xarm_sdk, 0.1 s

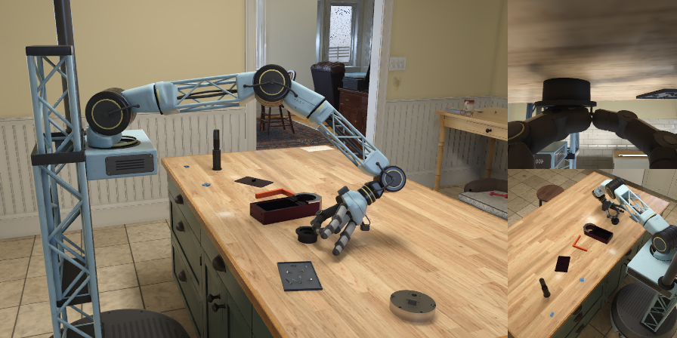R 608 -334 801, -85 7 -53, -12 -99 6, 0, tips 0 -13 158, 30 117 164, 0 10 160, -30 112 166. Camera -14 -1526 1362, 32 91 -26, 94 -33 0
arm.set_servo_cartesian([607.8, -333.9, 801.0, 173.4, 58.0, -12.8])
arm.set_gripper_position(0)
arm.move_thumb(0.0, -13.3, 158.3)
arm.move_index(30.3, 117.1, 163.6)
arm.move_middle(0.0, 9.8, 160.4)
arm.move_ring(-30.3, 112.5, 165.8)

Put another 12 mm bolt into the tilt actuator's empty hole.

arm.set_gripper_position(29)
arm.move_thumb(0.0, -16.3, 158.3)
arm.move_index(30.3, 119.1, 161.6)
arm.move_middle(0.0, 13.8, 160.4)
arm.move_ring(-30.3, 116.5, 162.8)
